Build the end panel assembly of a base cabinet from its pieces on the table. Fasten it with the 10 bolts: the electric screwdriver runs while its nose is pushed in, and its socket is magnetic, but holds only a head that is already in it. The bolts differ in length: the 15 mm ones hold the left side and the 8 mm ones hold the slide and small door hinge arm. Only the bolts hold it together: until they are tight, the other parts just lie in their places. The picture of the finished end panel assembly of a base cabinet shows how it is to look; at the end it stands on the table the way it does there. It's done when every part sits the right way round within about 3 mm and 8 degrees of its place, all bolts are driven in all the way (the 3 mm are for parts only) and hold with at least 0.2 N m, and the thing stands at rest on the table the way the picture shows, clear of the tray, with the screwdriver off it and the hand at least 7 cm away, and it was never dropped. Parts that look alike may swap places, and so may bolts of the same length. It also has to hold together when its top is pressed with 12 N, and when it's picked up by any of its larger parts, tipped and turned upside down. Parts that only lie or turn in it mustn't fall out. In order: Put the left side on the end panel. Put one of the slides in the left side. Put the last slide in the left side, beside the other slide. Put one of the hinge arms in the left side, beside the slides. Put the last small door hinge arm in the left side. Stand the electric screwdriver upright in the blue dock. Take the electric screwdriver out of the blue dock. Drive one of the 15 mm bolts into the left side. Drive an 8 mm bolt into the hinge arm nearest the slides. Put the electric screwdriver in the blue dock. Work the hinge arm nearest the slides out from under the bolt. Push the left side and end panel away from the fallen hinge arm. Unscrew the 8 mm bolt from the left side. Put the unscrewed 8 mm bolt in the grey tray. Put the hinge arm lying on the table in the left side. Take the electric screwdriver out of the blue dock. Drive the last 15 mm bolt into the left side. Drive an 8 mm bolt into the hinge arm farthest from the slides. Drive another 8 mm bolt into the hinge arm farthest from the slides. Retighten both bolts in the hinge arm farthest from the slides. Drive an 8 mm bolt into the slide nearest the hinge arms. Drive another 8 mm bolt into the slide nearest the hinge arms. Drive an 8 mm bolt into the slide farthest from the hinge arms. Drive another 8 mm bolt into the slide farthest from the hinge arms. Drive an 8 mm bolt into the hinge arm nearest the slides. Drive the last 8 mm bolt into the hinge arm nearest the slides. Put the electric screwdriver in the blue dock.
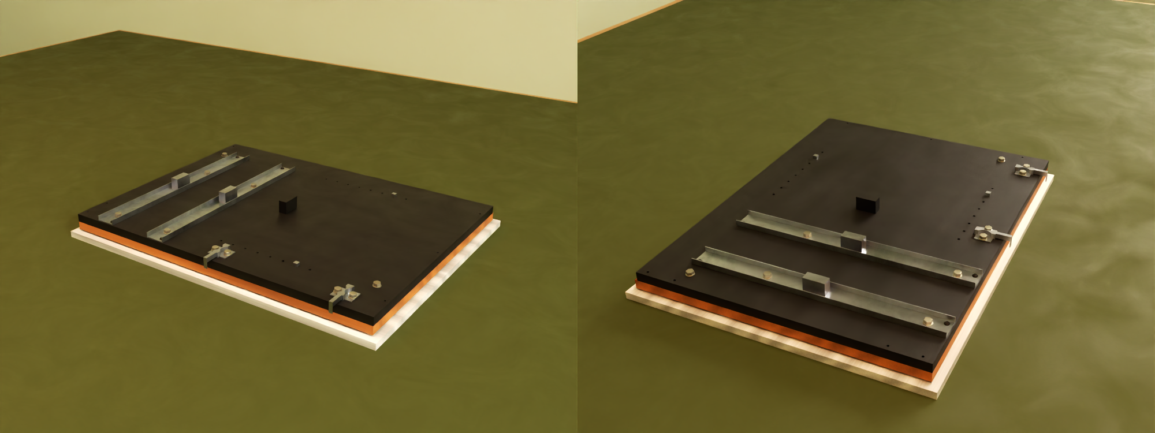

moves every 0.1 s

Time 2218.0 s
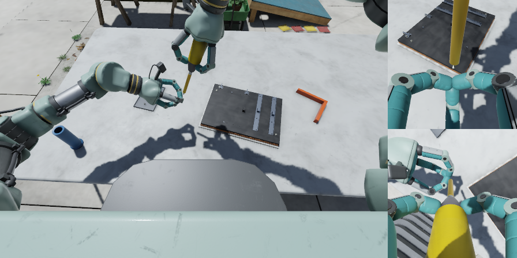C559 R500578354474597498596526506028t500476631i518509632m481510632e578521322 L490613352584553513542453422000t500507633i506496633m494497632e389588297 E500559

hold
hold
hold
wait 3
B498502506
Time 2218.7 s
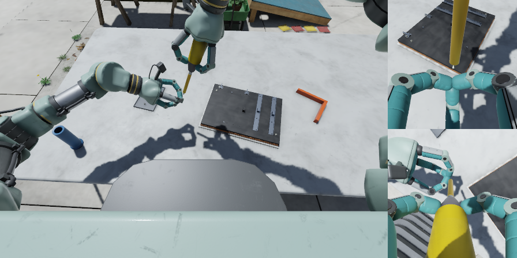C559 R500578354474597498596526506028t500476631i518509632m481510632e578521322 L490613352584553513542453422000t500507633i506496633m494497632e389588297 E500559

B493506521
L500498498 B487510537
B483513545
B485512541
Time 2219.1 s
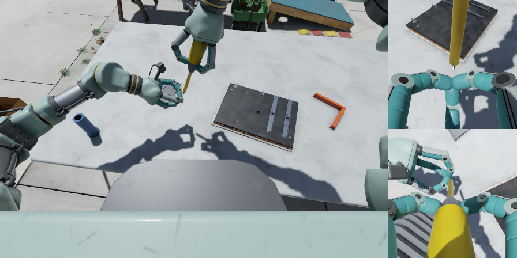C559 R496576354474596497596526509028t500476631i518509632m481510632e577519325 L485611353583553515544453424000t500507633i506496633m494497632e388585297 E500559

B491508526
B496504516
B499506521
B499510536
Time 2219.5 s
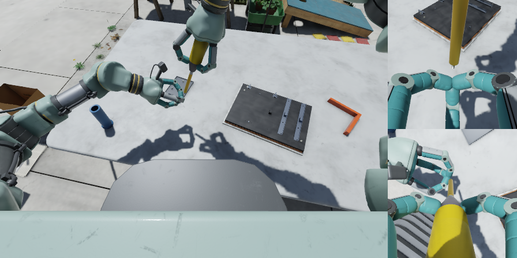C559 R499581353473596497596527507028t500476631i518509632m481510632e578523321 L488615352583554514543453423000t500507633i506496633m494497632e389590296 E500559

B498512545
B497512541
B498508525
hold
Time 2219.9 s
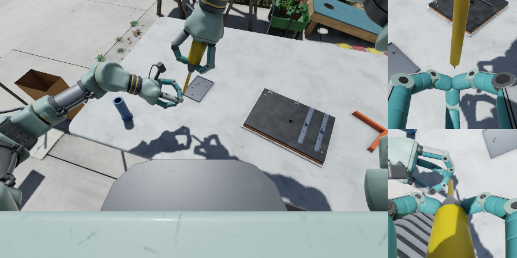C560 R502582348475597498597525507028t500476631i518509632m481510632e582525317 L492617347584552513542453423000t500507633i506496633m494497632e393591292 E500559

hold
hold
hold
hold
